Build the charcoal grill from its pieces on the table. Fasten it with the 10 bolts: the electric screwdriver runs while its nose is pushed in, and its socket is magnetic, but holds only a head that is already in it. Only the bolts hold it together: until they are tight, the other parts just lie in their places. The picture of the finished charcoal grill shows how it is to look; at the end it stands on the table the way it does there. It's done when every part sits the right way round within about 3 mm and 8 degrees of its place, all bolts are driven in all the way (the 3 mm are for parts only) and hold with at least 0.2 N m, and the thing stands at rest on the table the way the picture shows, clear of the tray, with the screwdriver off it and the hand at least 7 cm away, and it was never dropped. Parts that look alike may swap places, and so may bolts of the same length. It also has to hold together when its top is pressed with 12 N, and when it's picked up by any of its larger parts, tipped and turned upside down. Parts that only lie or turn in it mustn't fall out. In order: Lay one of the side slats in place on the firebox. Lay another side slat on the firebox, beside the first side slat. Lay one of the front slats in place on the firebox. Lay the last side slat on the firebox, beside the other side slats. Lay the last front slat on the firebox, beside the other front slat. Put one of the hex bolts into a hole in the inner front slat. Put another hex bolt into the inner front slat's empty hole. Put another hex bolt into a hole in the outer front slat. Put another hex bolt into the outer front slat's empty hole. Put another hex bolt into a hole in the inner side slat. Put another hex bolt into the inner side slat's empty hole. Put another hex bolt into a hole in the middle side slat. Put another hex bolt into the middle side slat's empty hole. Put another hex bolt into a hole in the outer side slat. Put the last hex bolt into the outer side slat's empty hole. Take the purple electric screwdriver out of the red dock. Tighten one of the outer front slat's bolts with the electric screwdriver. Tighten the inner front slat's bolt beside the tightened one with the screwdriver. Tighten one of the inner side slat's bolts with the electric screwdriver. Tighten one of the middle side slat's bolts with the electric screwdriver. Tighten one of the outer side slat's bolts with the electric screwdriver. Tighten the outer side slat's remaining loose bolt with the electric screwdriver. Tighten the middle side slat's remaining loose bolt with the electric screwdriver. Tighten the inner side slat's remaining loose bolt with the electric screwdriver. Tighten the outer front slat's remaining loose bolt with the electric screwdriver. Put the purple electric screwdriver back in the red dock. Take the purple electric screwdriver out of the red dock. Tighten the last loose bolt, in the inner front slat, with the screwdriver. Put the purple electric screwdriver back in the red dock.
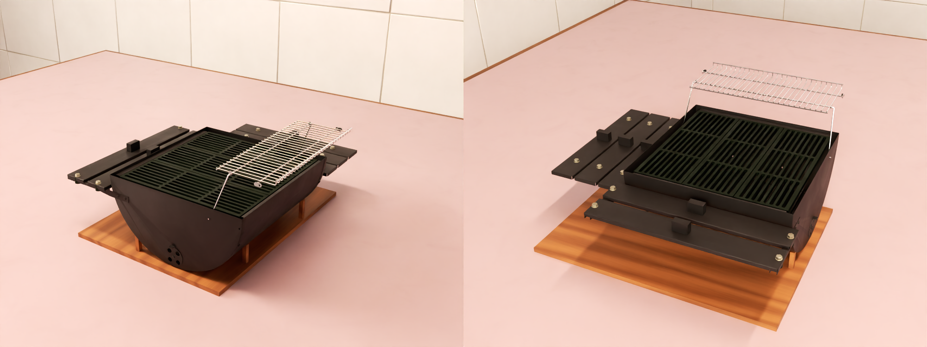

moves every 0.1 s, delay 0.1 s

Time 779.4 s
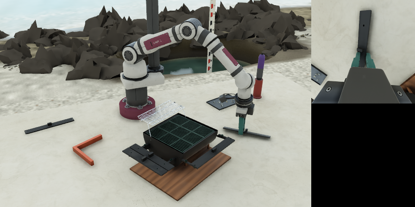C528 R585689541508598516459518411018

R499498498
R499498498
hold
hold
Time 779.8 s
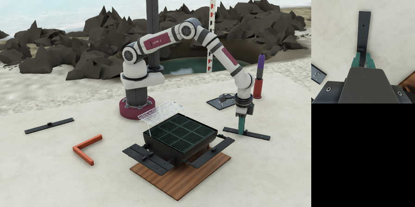C528 R584688541508598516459518411018

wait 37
R501498500500499500500
R501491500499496500500
R502487500498490500500
R502489500498480500500
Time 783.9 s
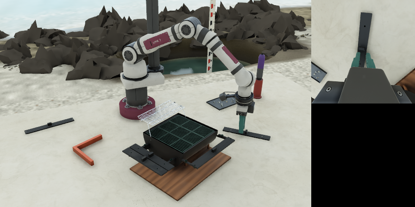C528 R585686541507599516463517409018

R503492500497471499504
R504494500496465498500
R505496500495462498500
R505497500495460499500
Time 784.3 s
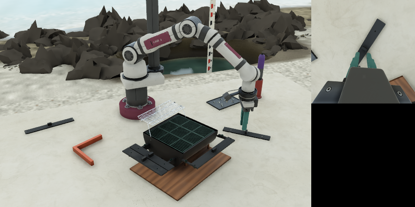C528 R586683540503599513508512401022

R504498500495460499500
R504499500496462498500
R504500499496465498500
R504501500496469499500
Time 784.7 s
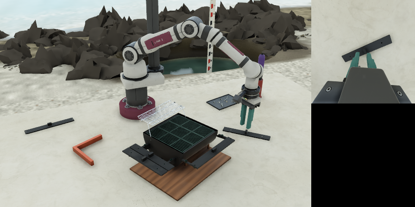C528 R588682540499600506562505422022

R503502500497473499500
R503503500497476499500
R502505499498482499500
R501510500499489499500
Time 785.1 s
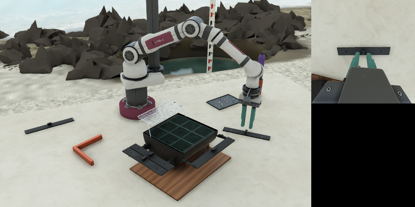C528 R590683540499600501587501452022

R501511500499495499500
hold
R500501500500500500500
hold
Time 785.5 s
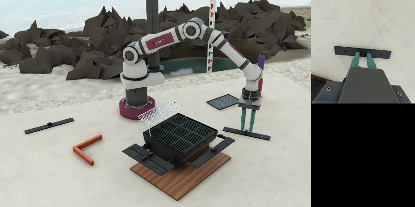C528 R590686540500600500591500458022

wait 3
R500501500
R500503500
R500506500
R500506500
R500505500
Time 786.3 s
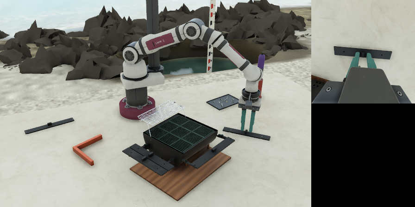C528 R590688540500600500591500458022

R500503499
R500502499
hold
hold
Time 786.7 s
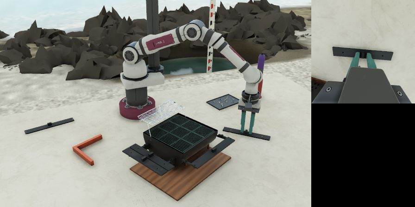C528 R590689540500600500591500458022

R500500500500500500478
hold
hold
hold
hold
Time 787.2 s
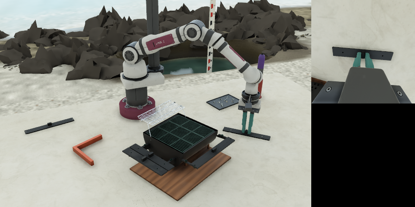C528 R590689540500600500591500458008

hold
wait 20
R500495500500503499500
R500487500500506498500
R498481497501513496500
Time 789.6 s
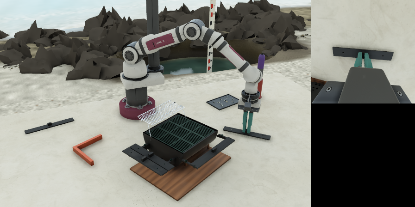C528 R590688540501600500589499455007

R494481492501522494500
R488480484500528493500
R482479477499530494500
R478479473499531494500
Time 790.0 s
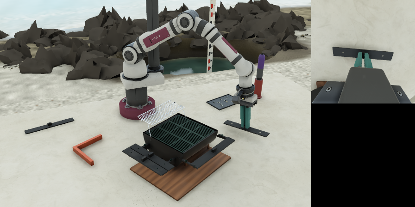C528 R586679535511599498568491428007

R476479471498531494500
R476478471497531493500
R476478471497532493500
R476480470498532492500
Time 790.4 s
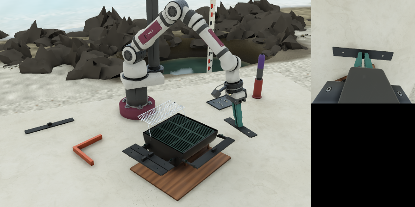C528 R576669523519597488526484405007

R475482470498533490500
R474485470498534490500
R474487470498534490500
R473490470498533490500
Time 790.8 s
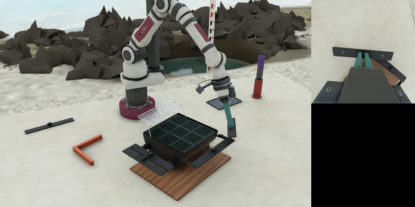C528 R565662510525594475474482405007

R470493470499533489500
R468494472500533490500
R466493474501532492500
R464493477501531494500
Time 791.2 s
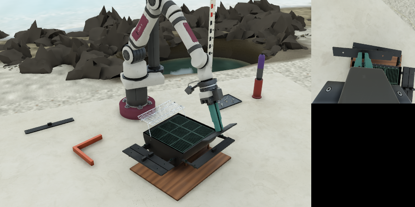C528 R551659498524590463430489430007

R461495479502531495500
R458496482503532497500
R457497485504532498500
R456499489505533499500
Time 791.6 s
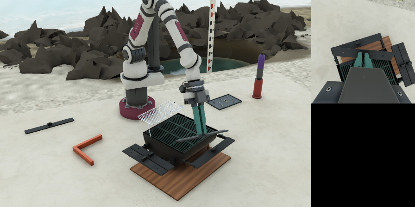C528 R534657490512590458405498469007

R456501492506534499500
R457502493507535498500
R459502494507535498500
R461503497508534497500
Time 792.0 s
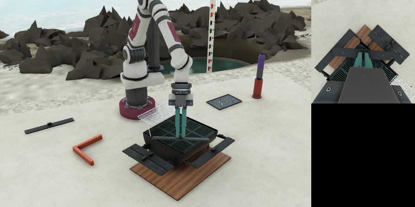C528 R516657486496594465402503520007

R464505499509533496500
R471509501510528495500
R478513502511522495500
R486517502512516494500
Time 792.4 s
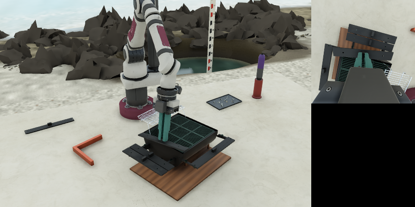C528 R502660486491598483421503561007

R493518502511509493500
R496517501508504494500
R498515500505501495500
R499510500
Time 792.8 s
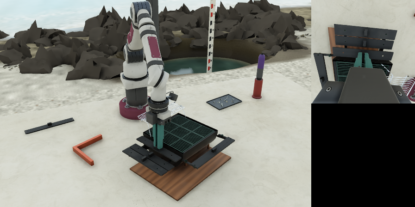C528 R499667487498600498430500571007

hold
hold
hold
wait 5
R500502500
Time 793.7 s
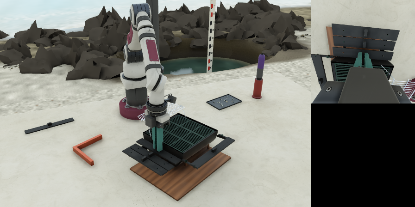C528 R499669487500600499429501571007

R500504500
R500504500
R500503500
R500502500
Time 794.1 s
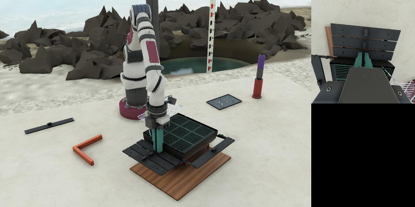C528 R499671487500600499429500571007

R500502501
hold
R499502501
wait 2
R500502500
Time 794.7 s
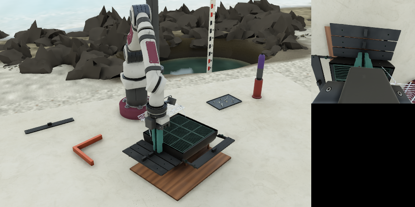C528 R499671487500600499429501571007

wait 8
R501501500
R501501499
R500501500
R498501501
hold
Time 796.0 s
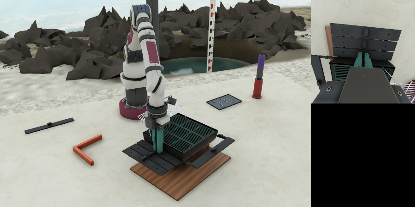C528 R499671487500600499429501571007

R500502500
hold
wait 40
R500501500500500500514
R500501500500500500508
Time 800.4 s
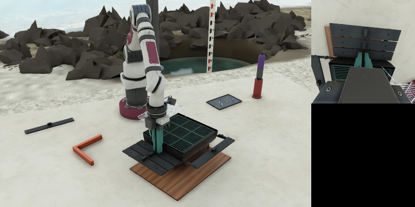C528 R499671487500600499429501571007

hold
hold
R500498500
R498490502500501500500
